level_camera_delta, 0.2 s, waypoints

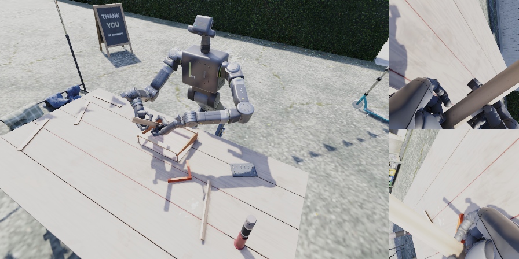R -197 689 845, 86 1 -51, -34 75 -56, 12, tips 17 28 106, 18 65 108, 6 45 62, -11 43 56, -22 42 51. L -197 725 892, -87 -2 50, 34 -75 57, 27, tips 16 -18 106, 16 -76 107, 6 -44 74, -10 -41 66, -21 -39 60. Base. Camera 948, 3 65 76, 100 -5 0

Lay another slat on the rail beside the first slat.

R500500500500500500488t500505497i501494498m500500501r500500500l501500500 L499500500500500500501t500499500i500501500m500500499r500500499l500500500 B500500500
